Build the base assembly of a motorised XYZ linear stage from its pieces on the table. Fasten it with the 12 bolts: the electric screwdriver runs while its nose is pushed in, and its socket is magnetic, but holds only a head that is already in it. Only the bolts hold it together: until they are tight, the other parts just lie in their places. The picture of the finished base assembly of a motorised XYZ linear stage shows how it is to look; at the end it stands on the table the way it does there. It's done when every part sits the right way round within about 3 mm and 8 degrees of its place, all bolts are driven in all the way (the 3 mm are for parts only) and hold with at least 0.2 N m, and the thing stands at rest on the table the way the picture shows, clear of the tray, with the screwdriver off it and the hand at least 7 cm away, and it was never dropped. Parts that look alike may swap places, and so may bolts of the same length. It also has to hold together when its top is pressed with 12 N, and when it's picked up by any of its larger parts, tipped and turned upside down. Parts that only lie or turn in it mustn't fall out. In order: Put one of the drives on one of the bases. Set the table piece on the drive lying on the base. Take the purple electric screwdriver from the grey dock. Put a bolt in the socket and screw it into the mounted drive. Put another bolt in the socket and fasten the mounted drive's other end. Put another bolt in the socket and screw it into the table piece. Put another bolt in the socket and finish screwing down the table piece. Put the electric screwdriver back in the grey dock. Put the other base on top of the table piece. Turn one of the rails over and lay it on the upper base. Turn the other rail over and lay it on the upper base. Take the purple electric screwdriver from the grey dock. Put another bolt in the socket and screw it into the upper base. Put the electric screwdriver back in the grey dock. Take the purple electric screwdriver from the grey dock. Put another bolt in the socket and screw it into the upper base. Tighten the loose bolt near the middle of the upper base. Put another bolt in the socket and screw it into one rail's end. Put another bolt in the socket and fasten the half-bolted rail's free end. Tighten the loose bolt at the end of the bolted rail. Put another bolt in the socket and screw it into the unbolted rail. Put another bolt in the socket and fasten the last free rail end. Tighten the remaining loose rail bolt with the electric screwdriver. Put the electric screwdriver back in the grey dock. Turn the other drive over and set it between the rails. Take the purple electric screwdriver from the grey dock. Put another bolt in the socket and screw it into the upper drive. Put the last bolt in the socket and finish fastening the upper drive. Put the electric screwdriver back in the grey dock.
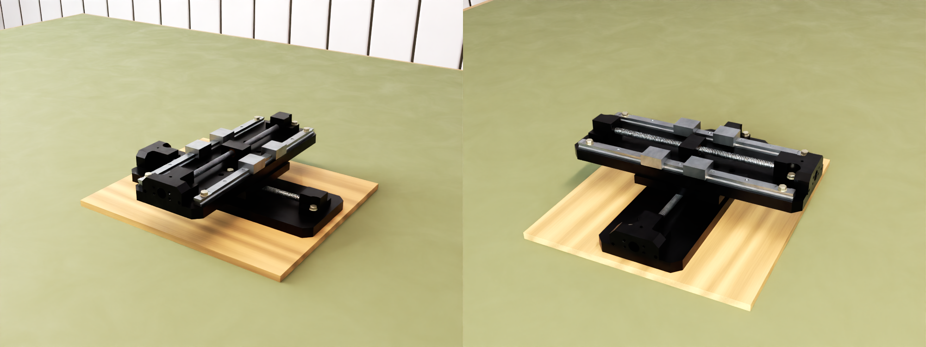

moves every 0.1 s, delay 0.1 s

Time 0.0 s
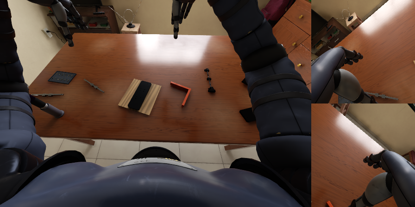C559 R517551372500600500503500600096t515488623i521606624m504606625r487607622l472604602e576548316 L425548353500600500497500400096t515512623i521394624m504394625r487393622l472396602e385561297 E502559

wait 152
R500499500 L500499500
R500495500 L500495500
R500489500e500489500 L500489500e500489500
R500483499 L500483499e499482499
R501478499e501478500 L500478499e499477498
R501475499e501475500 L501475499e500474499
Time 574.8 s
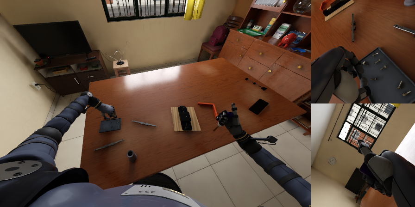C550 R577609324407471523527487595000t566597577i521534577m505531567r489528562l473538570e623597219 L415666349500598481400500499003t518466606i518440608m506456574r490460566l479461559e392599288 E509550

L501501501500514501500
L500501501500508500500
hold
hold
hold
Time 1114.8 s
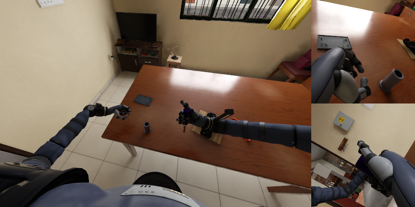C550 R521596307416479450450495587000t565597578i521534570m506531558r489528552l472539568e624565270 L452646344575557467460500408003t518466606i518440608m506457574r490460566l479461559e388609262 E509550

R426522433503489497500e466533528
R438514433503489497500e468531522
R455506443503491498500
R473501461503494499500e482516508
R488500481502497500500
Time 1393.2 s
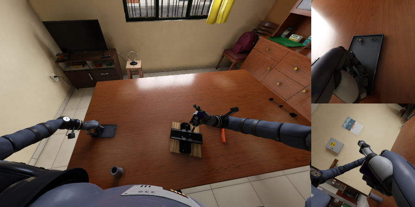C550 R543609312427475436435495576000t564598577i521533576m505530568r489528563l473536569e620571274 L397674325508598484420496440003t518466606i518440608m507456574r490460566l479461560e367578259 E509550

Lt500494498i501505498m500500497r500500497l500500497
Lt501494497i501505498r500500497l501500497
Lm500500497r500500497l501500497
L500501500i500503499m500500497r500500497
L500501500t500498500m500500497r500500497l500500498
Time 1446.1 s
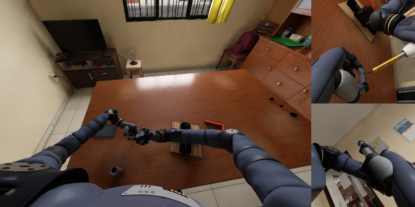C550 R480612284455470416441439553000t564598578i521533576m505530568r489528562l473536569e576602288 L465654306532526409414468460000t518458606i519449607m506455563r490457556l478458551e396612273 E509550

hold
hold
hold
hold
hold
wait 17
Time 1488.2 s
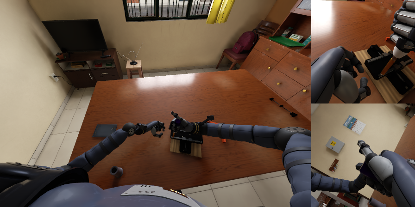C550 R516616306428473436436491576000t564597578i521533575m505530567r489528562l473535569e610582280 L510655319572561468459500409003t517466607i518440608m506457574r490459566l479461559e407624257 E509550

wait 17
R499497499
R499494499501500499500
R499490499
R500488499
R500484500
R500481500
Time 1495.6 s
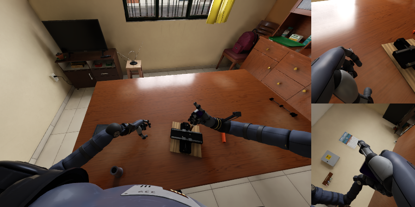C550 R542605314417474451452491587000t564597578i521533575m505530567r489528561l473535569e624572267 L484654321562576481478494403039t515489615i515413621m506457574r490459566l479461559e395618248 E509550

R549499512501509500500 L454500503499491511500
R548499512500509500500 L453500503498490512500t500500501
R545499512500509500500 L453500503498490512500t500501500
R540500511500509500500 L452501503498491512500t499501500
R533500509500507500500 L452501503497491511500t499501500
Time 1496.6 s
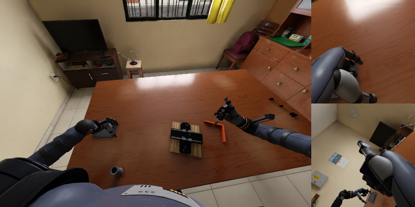C550 R576606324408473472474491596000t564597578i521533575m505530567r489528561l473535569e629570257 L432655324532594489517483403050t515497624i515409625m506457574r490459566l479461559e377599238 E509550

L452504506494490511500
L453506505494490511500
L455507504495491510500
L459506503495492509500
L465506503495493507500
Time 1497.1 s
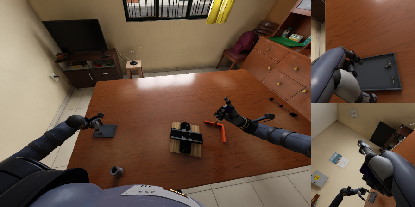C550 R576606324408473472474491596000t564597578i521533575m505530567r489528561l473535569e629570257 L406658326516597483538478410050t515497624i515409625m506457574r490459566l479461559e373593240 E509550

R500499500500501499500 L476504502497495505500
L487502501499497504500
L494500500
hold
hold
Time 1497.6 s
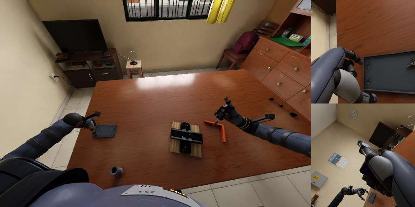C550 R576606324407474473474491596000t564597578i521533575m505530567r489528561l473535569e629570257 L397659327510598481545478414050t515497624i515409625m506457574r490459566l479461559e372592241 E509550

hold
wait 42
L501504500
L502513499
L502517499
L502512499
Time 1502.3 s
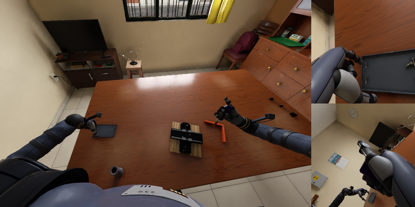C550 R576606324407474473474491596000t564597578i521533575m505530567r489528561l473535569e629570257 L397663327510597480545478414050t515497624i515409625m506457574r490459566l479461559e373593241 E509550

L504505500
L506501500
L507499499
L507499498
L506500497
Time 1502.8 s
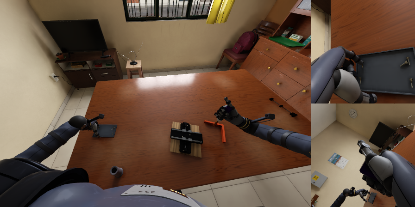C550 R576606324407474473474491596000t564597578i521533575m505530567r489528561l473535569e629570257 L400664327510598481545478414050t515497624i515409625m506457574r490459566l479461559e374596241 E509550

L506500495
L505497495
L503491498
L500486500t500504500i500496500
L500484500
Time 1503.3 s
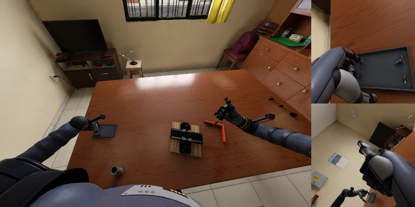C550 R576606324407474473474491596000t564597578i521533575m505530567r489528561l473535569e629570257 L403662325510598481545478414050t515498624i515409625m506457574r490459566l479461559e374596241 E509550

L500484499
L501487498
L500491499
L500495500
hold
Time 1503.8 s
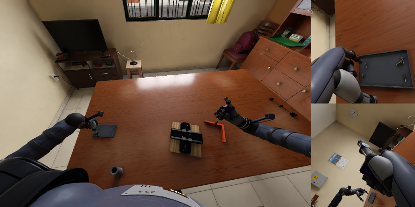C550 R576606324407474473474491596000t564597578i521533575m505530567r489528561l473535569e629570257 L403655325510598481545478414055t515501624i515405625m506457574r490459566l479461559e372593241 E509550

hold
hold
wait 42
L499500500500503499500t500495500i500505500
L496502503502514498500t500492496i500512489
L494503507504524498500t500488489i500512488e488478498
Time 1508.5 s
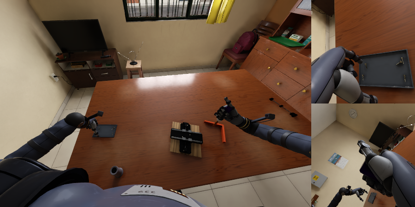C550 R576606324407474473474491596000t564597578i521533575m505530567r489528561l473535569e629570257 L403655325511597480544478413054t515500624i515406625m506457574r490459566l479461559e372592241 E509550

L493503508505529497500t500488483i501511484
L493503508506530496500t501490486i502510491
L493504508505530495500t501489492i502510495
L493505508504529495500t501490498i501509499
L493505509504528495500t501488499i501512499
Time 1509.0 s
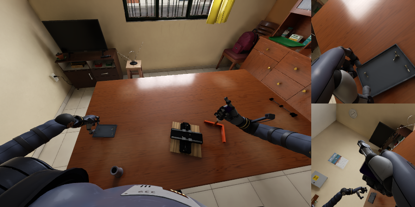C550 R576606324407474473474491596000t564597578i521533575m505530567r489528561l473535569e629570257 L399657329507598484494484401025t516482607i517427608m506457574r490459566l479461559e366579243 E509550

L492505508504526495500i501511500e498493515
Re500498503 L491507508503526495500i501505500
L493510507502527494500t500495500i500503500
R499499499 L494511508502527494500t500498500
L495513507501525494500t500500498i501508497m500500499r500500499l500500499
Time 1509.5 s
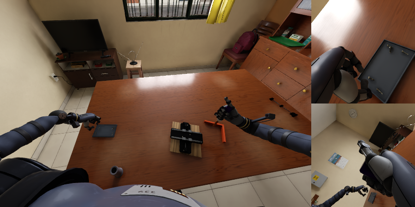C550 R576605324407474473474491596000t564597578i521533575m505530567r489528561l473535569e629569258 L395661334509599485447492416007t517469606i518439608m506457574r490459566l479461559e366579250 E509550

R500500500 L497511506501519496500t501492495i503514493m500500497r500500497l500500497
L498507504501512498500t502487493i503515491m500500497
L499503501500507499500t500504502i498494503m500500499r499500500l501500500
Lt500503504i498490505m500500503r500500502l500500502
Lr500500502
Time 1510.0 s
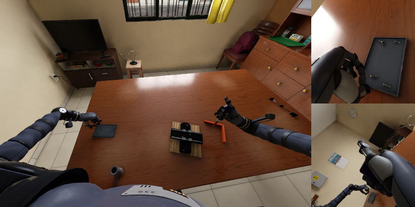C550 R576605324407474473474491596000t564597578i521533575m505530567r489528561l473535569e629569258 L393665336511598484424498436000t518462603i520450603m506457571r490460563l479461557e372591257 E509550

Lt500499501i499497501r500500502l500500502
Ll500500501
hold
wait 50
L501502499501498501500t500501500i500499500
L504509494501494502500
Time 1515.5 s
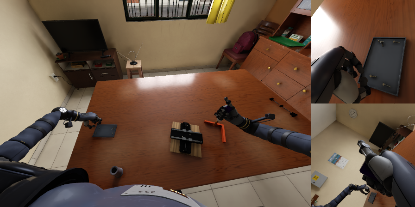C550 R576605324407474473474491596000t564597578i521533575m505530567r489528561l473535569e629569258 L393665336511598484423498436002t518465606i518441608m506457574r490460566l479461560e373591258 E509550

L506514491501491502500
L505513493500493501500
L503510496
L501509499500499500500
L500507500
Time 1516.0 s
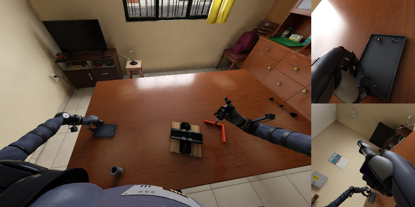C550 R576605324407474473474491596000t564597578i521533575m505530567r489528561l473535569e629569258 L396671334510598485430497428003t518466606i518440608m506457575r490460566l479461560e372592253 E509550

hold
hold
hold
hold
hold
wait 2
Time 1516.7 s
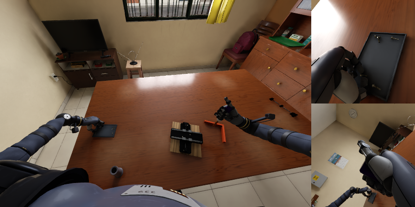C550 R576605324407474473474491596000t564597578i521533575m505530567r489528561l473535569e629569258 L396673334510598486431497428003t518466606i518440608m506457575r490460566l479461560e373593253 E509550

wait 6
L500501500
L500502501
hold
L500501501
Lt500499500
L500502500t500497499i500502500m500500498r500500499l500500499
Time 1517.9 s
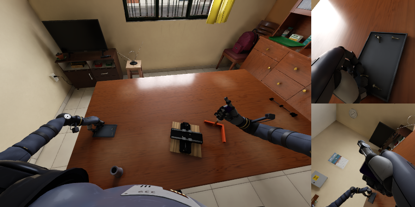C550 R576605324407474473474491596000t564597578i521533575m505530567r489528561l473535569e629569258 L396673334510598486431497428003t518466606i518440607m506457575r490460566l479461560e373594254 E509550

Lt500494498i500504499m500500497r500500497l501500497
Li501505498m500500497
Lt501496498m500500497r500500497l501500497
Lt500497499i500503499m500500497r500500497l500500497
L500501499m500500497
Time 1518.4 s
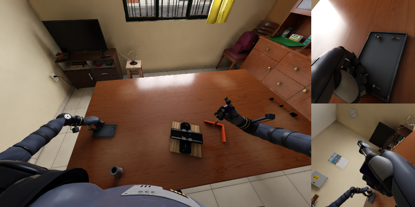C550 R576605324407474473474491596000t564597578i521533575m505530567r489528561l473535569e629569258 L396673334510598486431497428000t518461604i519444606m507457570r490460563l479461556e374594254 E509550

Lm500500497r500500497l500500498
Lt500497499i501504499m500500497r500499497l500499498
Lm500500497
L500502500t500497499m500500497r500499497l500499498
Lt500496499i500503499
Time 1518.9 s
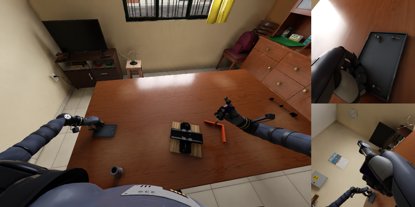C550 R576605324407474473474491596000t564597578i521533575m505530567r489528561l473535569e629569258 L396673334510598486431497428000t518460604i519446606m507457566r490459559l479460553e374594254 E509550

Lm500499498r500499498l500499499
Ll500499499
L499501499m500499499r500499499l500499499
Lm500499499r499499499
Li501504499
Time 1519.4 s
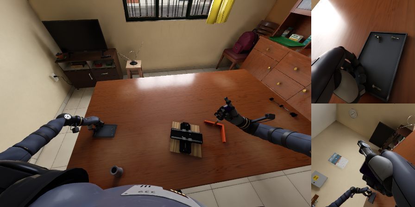C550 R576605324407474473474491596000t564597578i521533575m505530567r489528561l473535569e629569258 L396673334510598486431497428000t518459605i519446606m507456563r490458556l478458551e373594254 E509550

hold
hold
L500502500t501495498
Li500504498
hold
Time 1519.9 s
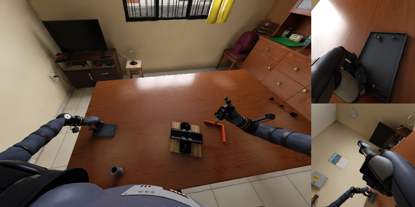C550 R576605324407474473474491596000t564597578i521533575m505530567r489528561l473535569e629569258 L396673334510598486431497428000t518459605i520446606m507455563r489457556l478458551e373594254 E509550

hold
Le515525491
hold
L499500498
L499497499
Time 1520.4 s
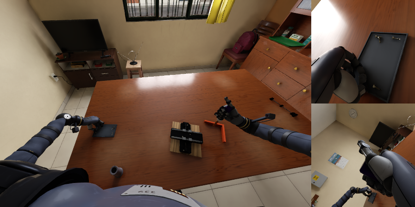C550 R576605324407474473474491596000t564597578i521533575m505530567r489528561l473535569e629569258 L396673334511598486431497428000t518459605i519446607m507455562r489457556l478458551e377600252 E509550

L500493500
L500489500
L500490499
L500493500
hold
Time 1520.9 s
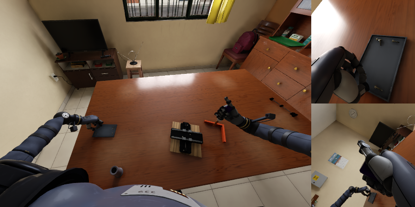C550 R576605324407474473474491596000t564597578i521533575m505530567r489528561l473535569e629569258 L396669334510598486431497428000t518459605i519446607m507455562r489457556l478458551e376598251 E509550

hold
L500499500
hold
hold
hold
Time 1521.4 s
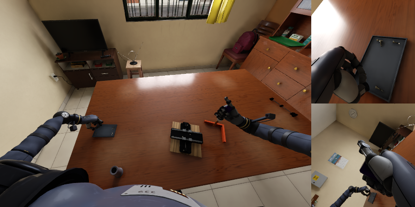C550 R576605324407474473474491596000t564597578i521533575m505530567r489528561l473535569e629569257 L396668334510598486431497428000t518459605i519446607m507455562r489457556l478458551e375597251 E509550

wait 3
Lt500496498
L500500500500501500500
L501500500500506500500
L502500500500511500500i501505498
L502500499500513500500
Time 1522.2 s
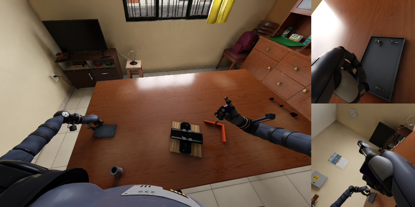C550 R576605324407474473474491596000t564597578i521533575m505530567r489528561l473535569e629569258 L396668334509598485426497432000t518459605i519446607m507455562r489457556l478458551e376597252 E509550

L502500500500513500500
L502500500500513500500t500495497i501505497
L502499500500513500500
L501499500500513500500
L501500500500513500500
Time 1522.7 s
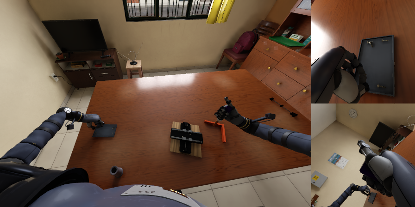C550 R576605324407474473474491596000t564597578i521533575m505530567r489528561l473535569e629569258 L397668334505598483412497452000t518459606i519446607m507455562r489457556l478458551e377598258 E509550

L501500500500513500500
L501500500499513500500
L502500500499513500500
L502500500500513500500
L502500500500513500500
